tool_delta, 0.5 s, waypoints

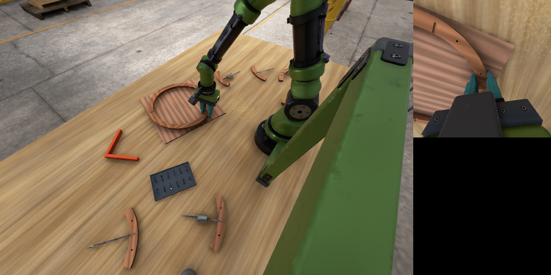R 1 505 476, 0 100 0, 90 0 -43, 24. Camera 534, 0 83 55, 100 0 0

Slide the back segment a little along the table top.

R500509499500500500517
